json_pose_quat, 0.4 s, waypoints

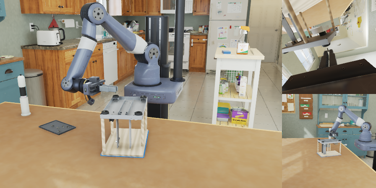R 433 -38 196, 8 100 1, -100 8 0, 6. Base. Camera 1422 395 484, -92 -29 -28, -30 95 0
{"arm": {"position": [0.433, -0.038, 0.196], "rotation": [0.522, -0.477, 0.519, 0.480], "gripper": 0.006}, "base": [0.000, 0.000, 0.000]}

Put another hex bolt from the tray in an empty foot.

{"arm": {"position": [0.432, -0.037, 0.193], "rotation": [0.520, -0.478, 0.520, 0.480], "gripper": 0.000}}
